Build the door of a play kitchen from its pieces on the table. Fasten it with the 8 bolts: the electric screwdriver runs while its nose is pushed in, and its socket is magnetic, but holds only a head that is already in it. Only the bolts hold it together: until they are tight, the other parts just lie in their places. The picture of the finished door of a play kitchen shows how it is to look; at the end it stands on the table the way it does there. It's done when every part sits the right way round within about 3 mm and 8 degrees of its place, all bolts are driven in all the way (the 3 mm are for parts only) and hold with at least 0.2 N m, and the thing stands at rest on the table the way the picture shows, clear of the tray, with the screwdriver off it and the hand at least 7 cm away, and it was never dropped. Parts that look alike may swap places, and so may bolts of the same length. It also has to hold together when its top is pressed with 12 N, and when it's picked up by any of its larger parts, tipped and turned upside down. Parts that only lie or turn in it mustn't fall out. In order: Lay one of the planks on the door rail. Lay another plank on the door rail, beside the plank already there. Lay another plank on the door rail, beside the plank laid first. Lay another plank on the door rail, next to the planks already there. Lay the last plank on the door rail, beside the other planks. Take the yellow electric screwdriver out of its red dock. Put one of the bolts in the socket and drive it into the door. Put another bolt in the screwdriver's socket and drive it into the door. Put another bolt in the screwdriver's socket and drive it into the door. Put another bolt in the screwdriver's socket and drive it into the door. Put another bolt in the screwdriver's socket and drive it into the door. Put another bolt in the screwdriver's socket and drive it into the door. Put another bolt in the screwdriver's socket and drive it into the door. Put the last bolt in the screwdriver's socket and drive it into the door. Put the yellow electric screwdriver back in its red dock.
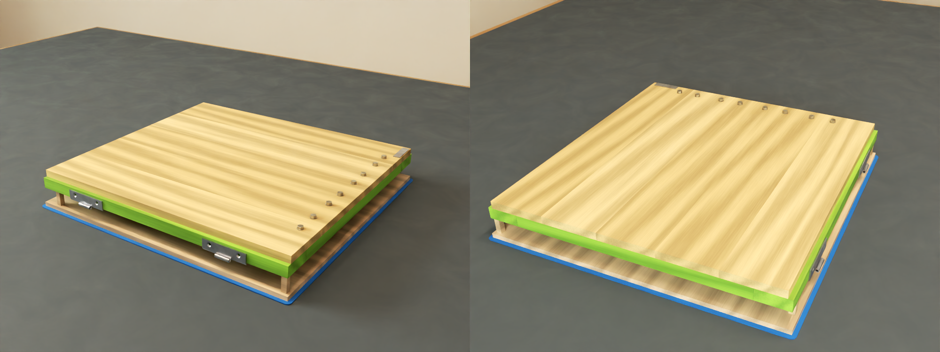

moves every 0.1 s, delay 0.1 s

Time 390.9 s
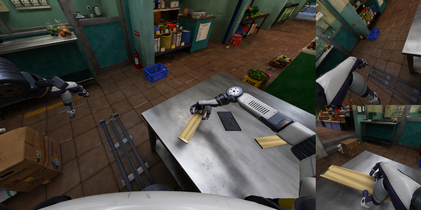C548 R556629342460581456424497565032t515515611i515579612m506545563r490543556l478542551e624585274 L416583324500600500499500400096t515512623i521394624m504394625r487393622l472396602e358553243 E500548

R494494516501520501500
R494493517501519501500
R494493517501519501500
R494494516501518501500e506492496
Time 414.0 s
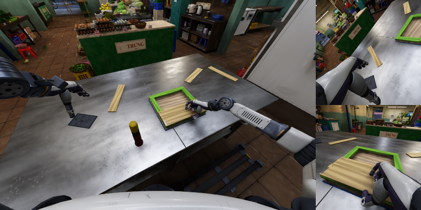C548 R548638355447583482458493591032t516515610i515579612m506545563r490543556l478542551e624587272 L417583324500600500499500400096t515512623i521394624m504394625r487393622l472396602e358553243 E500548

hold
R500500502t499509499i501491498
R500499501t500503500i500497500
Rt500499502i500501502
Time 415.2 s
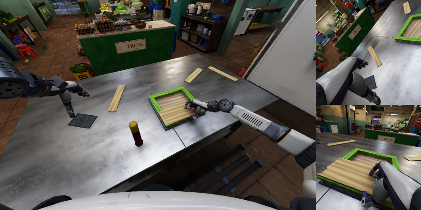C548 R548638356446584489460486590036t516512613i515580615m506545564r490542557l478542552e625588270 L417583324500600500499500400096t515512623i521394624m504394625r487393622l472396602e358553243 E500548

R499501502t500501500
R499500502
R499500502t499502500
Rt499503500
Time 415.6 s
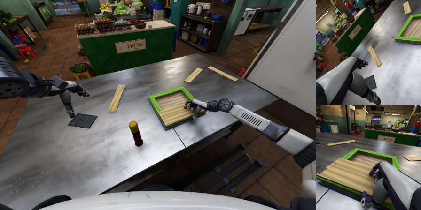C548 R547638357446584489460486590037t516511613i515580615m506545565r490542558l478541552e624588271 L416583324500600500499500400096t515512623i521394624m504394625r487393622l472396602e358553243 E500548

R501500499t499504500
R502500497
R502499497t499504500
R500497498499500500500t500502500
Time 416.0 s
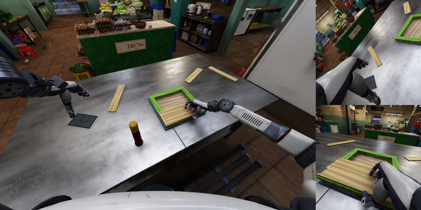C548 R548638356446584489460486590034t515514613i515580615m506545565r490542558l478541552e625587270 L417583324500600500499500400096t515512623i521394624m504394625r487393622l472396602e358553243 E500548

R499494500496500498500t500499500
R499493501494500497500t501501495i501497493m500499510r500498508l501498508
R495494500494500497500t502509493i502491493
R491497497495500498500i501491495l500499506
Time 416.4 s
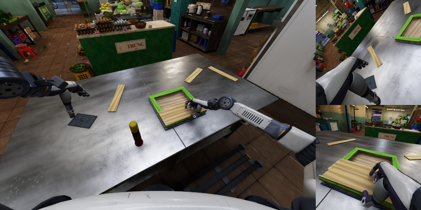C548 R547636355449584483459493591028t516517609i516576609m506544572r490540564l479539558e625585272 L417583324500600500499500400096t515512623i521394624m504394625r487393622l472396602e358553243 E500548

R488499495496500498500t501508498i501491499m500500502
R488501495497500498500t500501500
R492502497498500499500
R498503499t500499500
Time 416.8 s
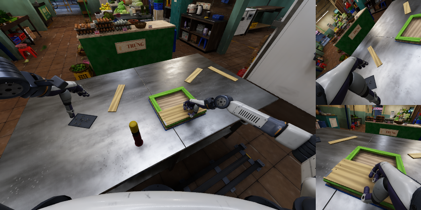C548 R543636353451585479459499591018t517523607i517568608m506544574r490540566l479539560e623585274 L417583324500600500499500400096t515512623i521394624m504394625r487393622l472396602e358553243 E500548

R501502500t501503500
Rt500501499i500498499
Rt500504498i501495498m500500497r500501498l500500498
Rt500502500i500501500m500500499r500501500l501500500
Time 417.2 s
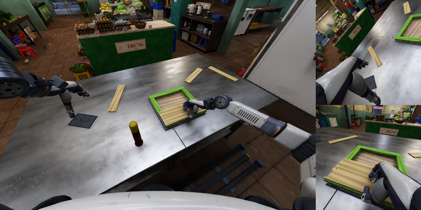C548 R543636353451585479459499591015t517525606i518565607m506544574r490540565l479539559e623585274 L417583324500600500499500400096t515512623i521394624m504394625r487393622l472396602e358553243 E500548

Rm500500501r500500501l500500501
Ri499503501l500500501
Rm500500501
hold
R500502500
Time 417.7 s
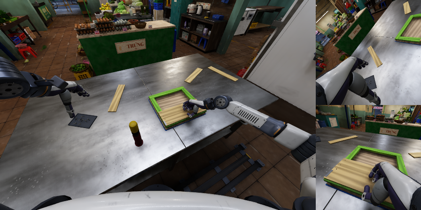C548 R543637353451585479459499591014t517527607i517568608m506543574r490540566l479539560e623585274 L416583324500600500499500400096t515512623i521394624m504394625r487393622l472396602e358553243 E500548

R500505500
R500508500
R500507500
R499506500
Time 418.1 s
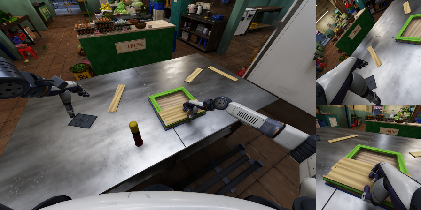C548 R543639353451585479459499591014t517527607i517568608m506543574r490540566l479539560e623587274 L416583324500600500499500400096t515512623i521394624m504394625r487393622l472396602e358553243 E500548

R499505500
R500505500
hold
R499503500t499499500
hold
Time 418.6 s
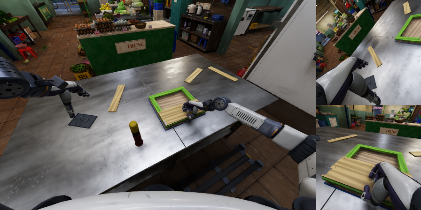C548 R543640354451585479460499591014t518526606i517568608m506543574r490540566l479539560e623587274 L417583324500600500499500400096t515512623i521394624m504394625r487393622l472396602e358553243 E500548

hold
Rt498500501
R500503499
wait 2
Re494517494
hold
Rt498499501
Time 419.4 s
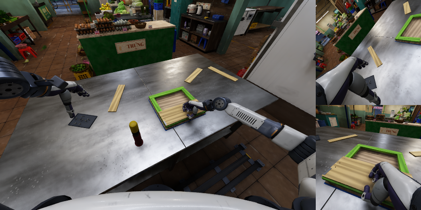C548 R543640354451585479459499591014t517526606i517568608m506543574r490540566l479539560e622589274 L417583324500600500499500400096t515512623i521394624m504394625r487393622l472396602e358553243 E500548

hold
R500503500t498499502
R500501500t498499502
R500498500
R500495500
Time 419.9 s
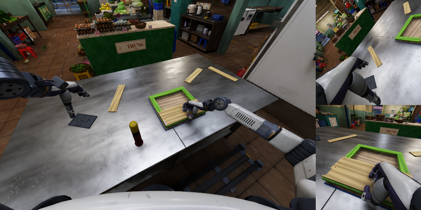C548 R543639353451585479459499591014t517527607i517568608m506543574r490540566l479539560e621591273 L417583324500600500499500400096t515512623i521394624m504394625r487393622l472396602e358553243 E500548

R501488500t496487502i498511501
R501480500t499488503i498514504
R500476500t500489503
R500474499
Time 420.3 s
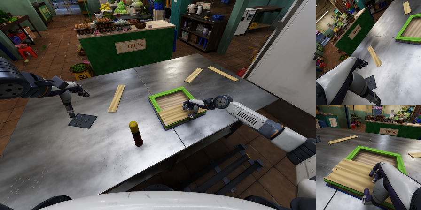C548 R543635353451585479459499591028t514517610i516577610m506543574r490540566l479539560e622589273 L416583324500600500499500400096t515512623i521394624m504394625r487393622l472396602e358553243 E500548

R500479499
R500490500t500499500
hold
hold
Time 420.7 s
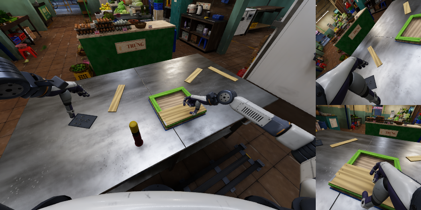C548 R543627353451585479459499591035t515512611i515582612m506543574r490540566l479539560e624586273 L417583324500600500499500400096t515512623i521394624m504394625r487393622l472396602e358553243 E500548

R500500500
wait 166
R507499501500502500500
R519499502500505500500
R532498504500509500500
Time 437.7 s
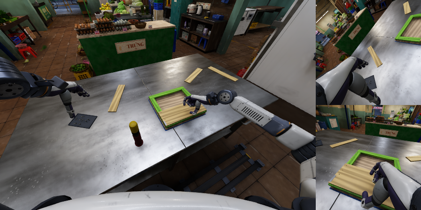C548 R545627353451585480461499592035t515512611i515582612m506543574r490540566l479539560e625585271 L417583324500600500499500400096t515512623i521394624m504394625r487393622l472396602e358553243 E500548

R540498505500512500500
R545498506499514500500
R545499506499515500500
R546499506500515500500e513483482
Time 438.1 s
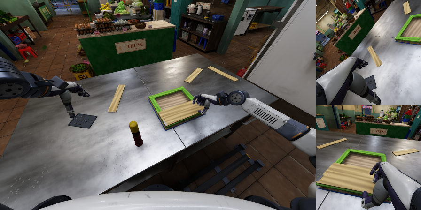C548 R559626356448585488475499597035t515512611i515582612m506543574r490540566l479539560e629582265 L416583324500600500499500400096t515512623i521394624m504394625r487393622l472396602e358553243 E500548

R547497505500515500500
R548497505500514500500
R547498505500514500500
R547498506499514500500
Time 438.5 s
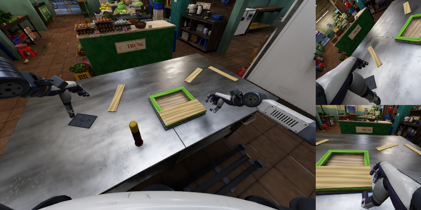C548 R581625359446584500499500600035t515512611i515582612m506543574r490540566l479539560e635574256 L417583324500600500499500400096t515512623i521394624m504394625r487393622l472396602e358553243 E500548

R546498506499514500500
R541498505500513500500
R533499503500511499500
R522500502500507499500
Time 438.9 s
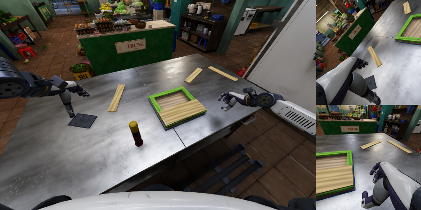C548 R600624362447584510519500598035t515512611i515582612m506543574r490540566l479539560e637570252 L416583324500600500499500400096t515512623i521394624m504394625r487393622l472396602e358553243 E500548

R510500502
hold
hold
hold
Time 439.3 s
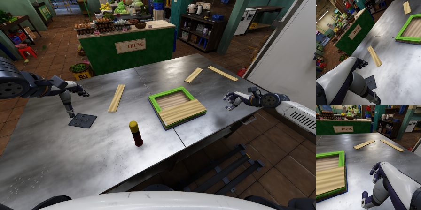C548 R604624362448585512523500597035t515512611i515582612m506543574r490540566l479539560e637570252 L416583324500600500499500400096t515512623i521394624m504394625r487393622l472396602e358553243 E500548

hold
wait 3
B501499501
B502495505
B504490510
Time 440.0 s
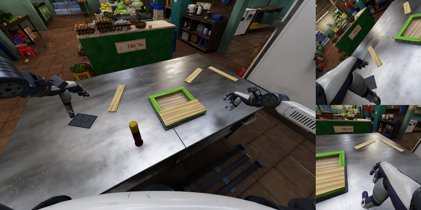C548 R604624362448585512523500597035t515512611i515582612m506543574r490540566l479539560e637570252 L417583324500600500499500400096t515512623i521394624m504394625r487393622l472396602e358553243 E500548

B507486515
R502501500 B509481519
B511476524
B513472528
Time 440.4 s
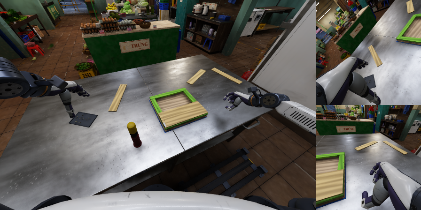C548 R604624362448585512523500597035t515512611i515582612m506543574r490540566l479539560e637570252 L417583324500600500499500400096t515512623i521394624m504394625r487393622l472396602e358553243 E500548

B513467532
B514462536
B515458539
B515453543
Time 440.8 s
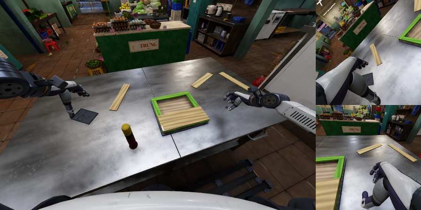C548 R604624362448585512523500597035t515512611i515582612m506543574r490540566l479539560e635570249 L417583324500600500499500400096t515512623i521394624m504394625r487393622l472396602e356553245 E500548

B515448547
B515443549
B513439551
B511435554
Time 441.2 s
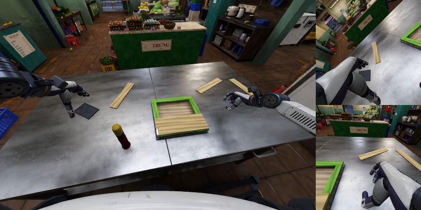C548 R604624362448585512523500597035t515512611i515582612m506543574r490540566l479539560e634570249 L417583324500600500499500400096t515512623i521394624m504394625r487393622l472396602e355553245 E500548

B510433556
B507429558
B503427558
B501426559
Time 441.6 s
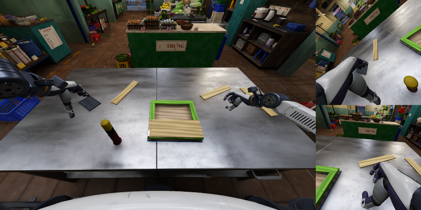C548 R604624362448585512523500597035t515512611i515582612m506543574r490540566l479539560e634570249 L417583324500600500499500400096t515512623i521394624m504394625r487393622l472396602e355553246 E500548

B498426559
B494426559
B490426559
B488429558
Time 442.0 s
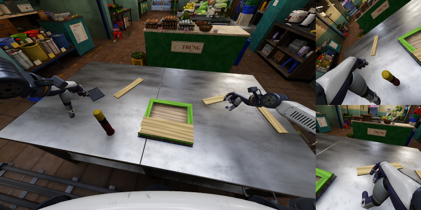C548 R604624362448585512523500597035t515512611i515582612m506543574r490540566l479539560e637570252 L417583324500600500499500400096t515512623i521394624m504394625r487393622l472396602e358553243 E500548

B486431557
B482433557
B480437554
B479442551
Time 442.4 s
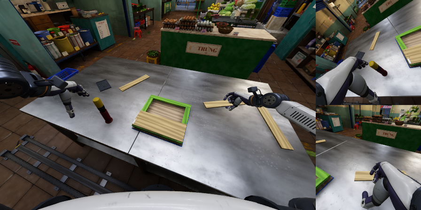C548 R604624362448585512522500597035t515512611i515582612m506543574r490540566l479539560e637570252 L416582324500600500499500400096t515512623i521394624m504394625r487393622l472396602e357553243 E500548

B478446549
B478450546
B478454543
B479460539
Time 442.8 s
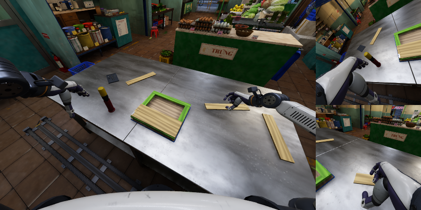C548 R604624362448585512523500597035t515512611i515582612m506543574r490540566l479539560e635570251 L416583324500600500499500400096t515512623i521394624m504394625r487393622l472396602e356553246 E500548

B479465536
B481470532
B484474528
B486479523
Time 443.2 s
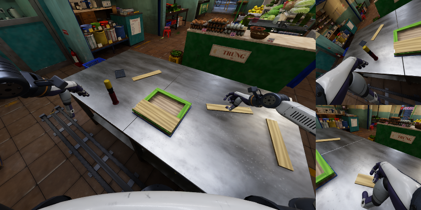C548 R604624362448585512523500597035t515512611i515582612m506543574r490540566l479539560e637570252 L416582324500600500499500400096t515512623i521394624m504394625r487393622l472396602e358553244 E500548

B488483519
B491487514
B493492510
hold
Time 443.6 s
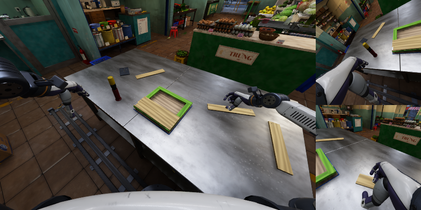C548 R604624362448585512523500597035t515512611i515582612m506543574r490540566l479539560e636570252 L416582324499600500499500400096t515512623i521394624m504394625r487393622l472396602e357553243 E500548

hold
hold
hold
hold
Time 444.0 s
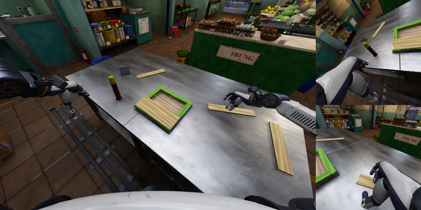C548 R604624362448585512523500597035t515512611i515582612m506543574r490540566l479539560e637570252 L417583324500600500499500400096t515512623i521394624m504394625r487393622l472396602e358553243 E500548

hold
hold
hold
hold
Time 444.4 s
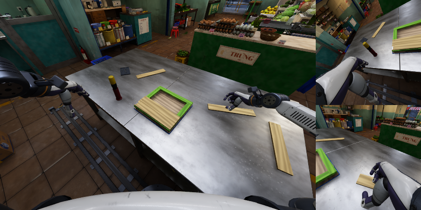C548 R604624362448585512523500597035t515512611i515582612m506543574r490540566l479539560e637570252 L416583324500600500499500400096t515512623i521394624m504394625r487393622l472396602e358553243 E500548

hold
R500500500
R500500500
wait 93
R506507507500497498500
R515516515499494495500
R523521524499492492500
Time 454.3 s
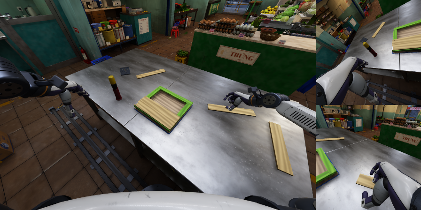C548 R606626364450586511520500598035t515512611i515582612m506543574r490540566l479539560e635573255 L417583324500600500499500400096t515512623i521394624m504394625r487393622l472396602e358553243 E500548

R527522529499490489500
R530518532499488488500
R532512533499487487500
R528506529499488488500
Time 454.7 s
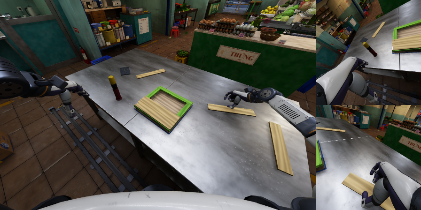C548 R618634375462592502505500600035t515512611i515582612m506543574r490540566l479539560e626581272 L416583324499600500499500400096t515512623i521394624m504394625r487393622l472396602e358553243 E500548

R522502523500491491500
R513500513500495494500
hold
hold
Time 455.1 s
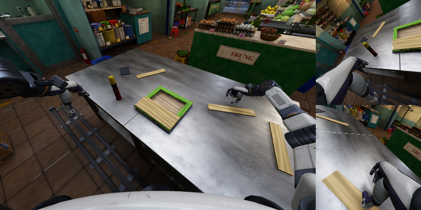C548 R626635383472596498493500600035t515512611i515582612m506543574r490540566l479539560e620581283 L417583324500600500499500400096t515512623i521394624m504394625r487393622l472396602e358553243 E500548

R501500500
hold
hold
hold
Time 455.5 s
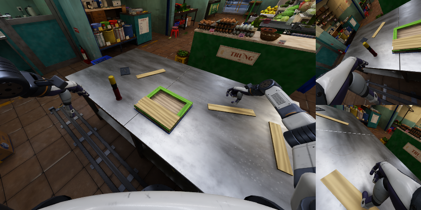C548 R626635383472596498493500600035t515512611i515582612m506543574r490540566l479539560e620581283 L417583324500600500499500400096t515512623i521394624m504394625r487393622l472396602e358553243 E500548

hold
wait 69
R500499500
R500488499
R500474499
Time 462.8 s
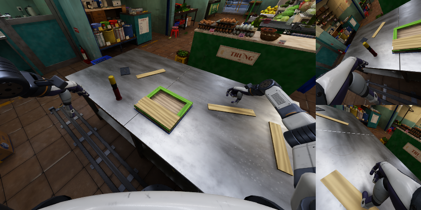C548 R626634383472596498493500600035t515512611i515582612m506543574r490540566l479539560e620580282 L416583324500600500499500400096t515512623i521394624m504394625r487393622l472396602e358553243 E500548

R500460500
R500452501
R498448499501502501500e511479494
R497449494501506501500
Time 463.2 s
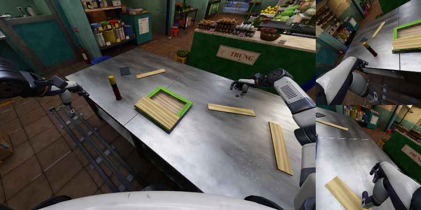C548 R626615383472596499495500600035t515512611i515582612m506543574r490540566l479539560e624573281 L417583324500600500499500400096t515512623i521394624m504394625r487393622l472396602e358553243 E500548

R494461488501511502500
R491474485502515504500
R489486483502517505500
R489490482502518505500
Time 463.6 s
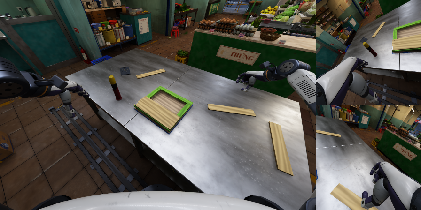C548 R623603379469595506511498599035t515512611i515582612m506543574r490540566l479539560e630569273 L417583324500600500499500400096t515512623i521394624m504394625r487393622l472396602e358553243 E500548

R489491482502518504500
R488490482502518504500
R488491482502519504500
R489491483502519505500
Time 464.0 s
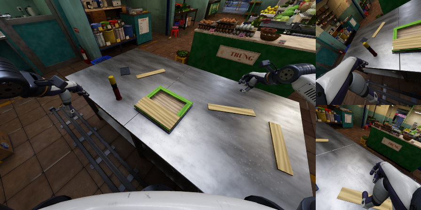C548 R617598371467593519540496592035t515512611i515582612m506543574r490540566l479539560e636564258 L416583324500600500499500400096t515512623i521394624m504394625r487393622l472396602e358553243 E500548

R489492483502518505500
R489491484502518504500
R488491483502518504500
R488490483502518505500
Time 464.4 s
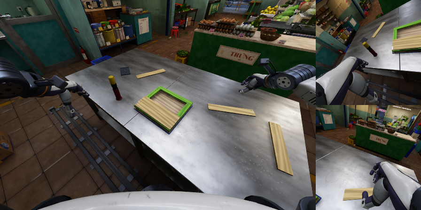C548 R613594364468590531563496578035t515512611i515582612m506543574r490540566l479539560e638561251 L416583324500600500499500400096t515512623i521394624m504394625r487393622l472396602e358553243 E500548

R488491483502518504500
R487491483502519504500
R487491483502518504500
R488491483502518504500
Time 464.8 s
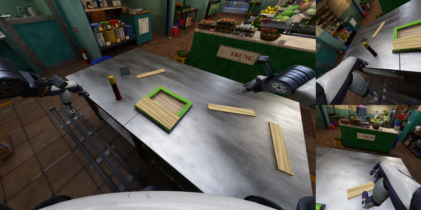C548 R608591358472587540579497561035t515512611i515582612m506543574r490540566l479539560e639560249 L416583324500600500499500400096t515512623i521394624m504394625r487393622l472396602e358553243 E500548

R490492485502516504500
R491494489502512503500
R494497494501507502500
hold
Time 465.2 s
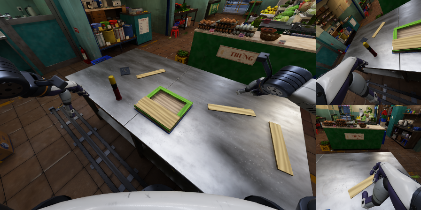C548 R604588353477584548590500543035t515512611i515582612m506543574r490540566l479539560e639560250 L417583324500600500499500400096t515512623i521394624m504394625r487393622l472396602e358553243 E500548

R500500500
hold
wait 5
B501501500
B503504499
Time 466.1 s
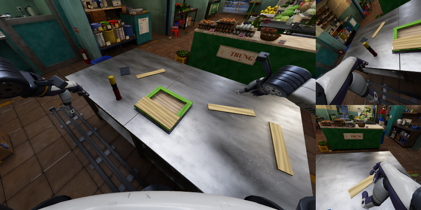C548 R604587353477584549591500542035t515512611i515582612m506543574r490540566l479539560e638560250 L417583324500600500499500400096t515512623i521394624m504394625r487393622l472396602e358553243 E500548

B506507499
B509511498
B511514498
B514517497
